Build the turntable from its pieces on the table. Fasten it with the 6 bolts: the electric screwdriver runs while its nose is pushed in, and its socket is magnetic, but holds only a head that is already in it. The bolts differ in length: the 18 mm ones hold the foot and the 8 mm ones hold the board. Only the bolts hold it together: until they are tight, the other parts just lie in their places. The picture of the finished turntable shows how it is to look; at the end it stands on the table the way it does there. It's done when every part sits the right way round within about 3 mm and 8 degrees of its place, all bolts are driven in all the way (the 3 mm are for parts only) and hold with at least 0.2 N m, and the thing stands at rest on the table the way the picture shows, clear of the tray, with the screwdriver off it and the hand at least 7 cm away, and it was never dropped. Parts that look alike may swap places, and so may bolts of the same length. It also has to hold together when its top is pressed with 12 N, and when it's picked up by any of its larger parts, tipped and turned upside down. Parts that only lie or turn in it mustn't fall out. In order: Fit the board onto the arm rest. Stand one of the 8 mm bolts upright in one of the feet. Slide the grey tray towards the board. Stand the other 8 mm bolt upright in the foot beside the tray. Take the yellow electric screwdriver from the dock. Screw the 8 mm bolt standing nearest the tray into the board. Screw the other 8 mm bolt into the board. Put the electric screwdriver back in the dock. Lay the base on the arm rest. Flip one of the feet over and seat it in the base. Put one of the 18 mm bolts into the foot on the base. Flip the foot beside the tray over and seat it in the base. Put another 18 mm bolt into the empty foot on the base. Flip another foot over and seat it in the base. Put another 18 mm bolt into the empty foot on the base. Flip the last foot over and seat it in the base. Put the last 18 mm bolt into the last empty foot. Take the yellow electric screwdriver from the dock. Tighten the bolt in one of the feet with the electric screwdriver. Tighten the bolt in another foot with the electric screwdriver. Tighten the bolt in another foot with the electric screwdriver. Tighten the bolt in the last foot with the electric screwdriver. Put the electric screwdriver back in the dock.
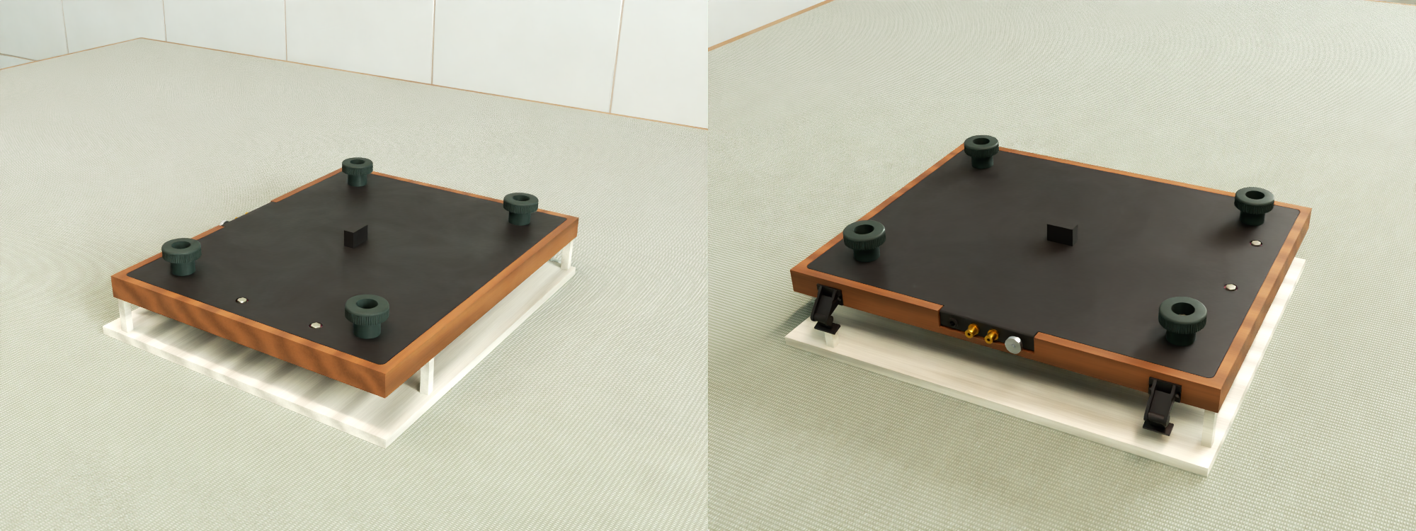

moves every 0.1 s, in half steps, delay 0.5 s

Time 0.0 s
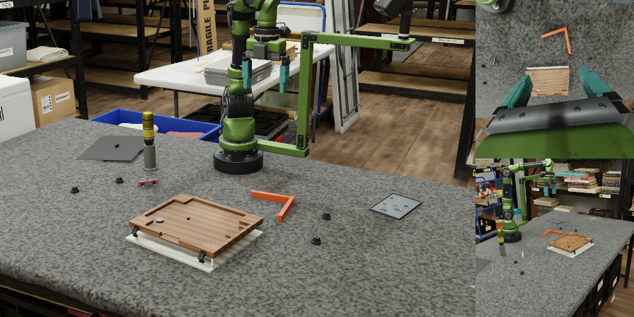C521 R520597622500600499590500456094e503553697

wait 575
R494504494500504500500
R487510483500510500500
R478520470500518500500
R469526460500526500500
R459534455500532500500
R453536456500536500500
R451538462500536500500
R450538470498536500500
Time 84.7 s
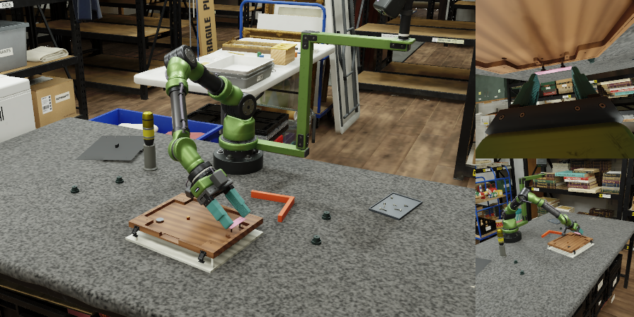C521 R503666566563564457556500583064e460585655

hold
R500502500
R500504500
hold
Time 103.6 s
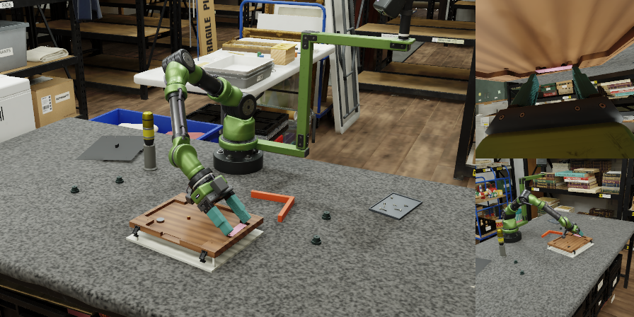C521 R503668566562565456558500582067e461585655

R540498527517530515500
R542498525519530513500
R542498523519530511500
R544498525519532509500
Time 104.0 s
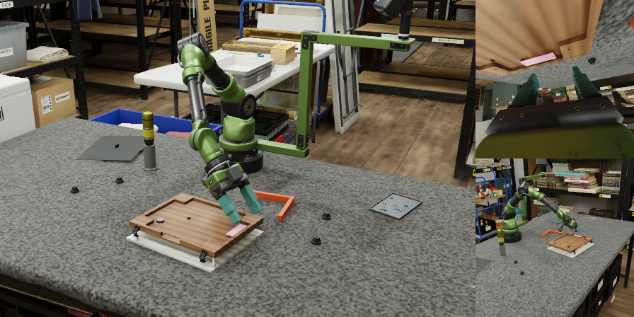C521 R511665571546575452572500569067e476572658

R546498528521532510500
R546498528521530510500
R546496526521530508500
R546498526522532506500
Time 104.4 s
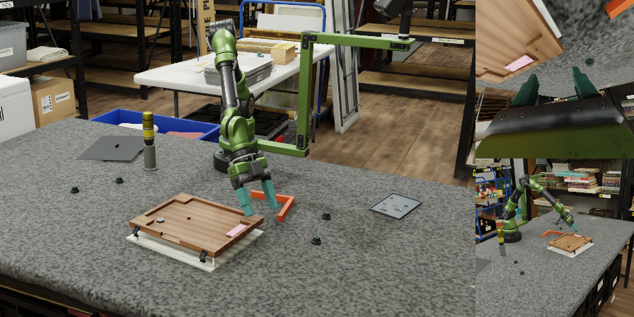C521 R520664576528585454585500552067e499565661

R548498528522532506500e538510501
R548498526522530504500e521510494
R546498524522530502500e515512487
R546500526524530502500e513514483
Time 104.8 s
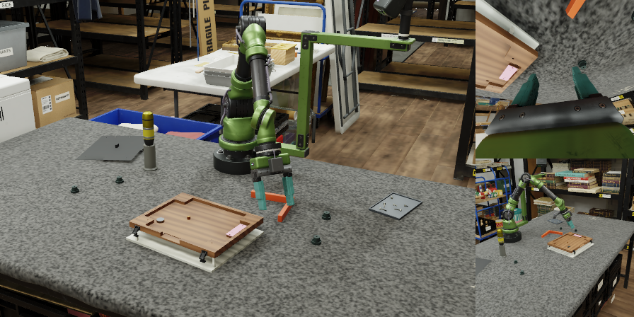C521 R530664582512592463595500531067e516564665

R546500526522530500500e508516479
R544500523522532498500e502516476
R544500523522532498500
R544500523522530496500e510520477
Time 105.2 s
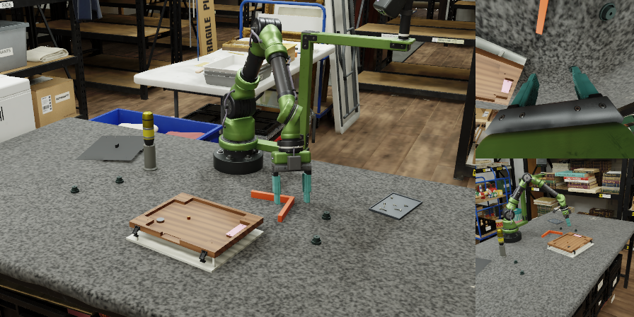C521 R540663587502597477600500509067e523566664

R546500524523528494500
R546500522521530494500e506518478
R548500524521530492500
R542498523521530490500
